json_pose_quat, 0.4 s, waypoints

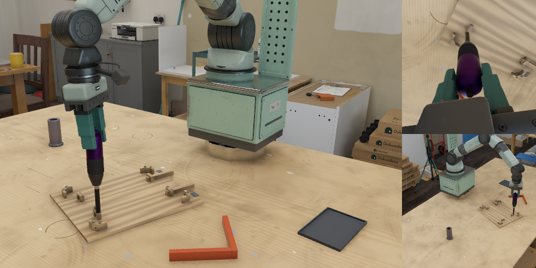R 568 -14 196, -4 8 -100, -93 -38 0, 34. Camera 1094 614 485, -78 -53 -33, -57 82 2
{"arm": {"position": [0.568, -0.014, 0.196], "rotation": [0.025, -0.829, 0.557, 0.039], "gripper": 0.034}}

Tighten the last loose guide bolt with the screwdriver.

{"arm": {"position": [0.552, -0.020, 0.197], "rotation": [0.059, -0.830, 0.555, 0.016], "gripper": 0.000}}
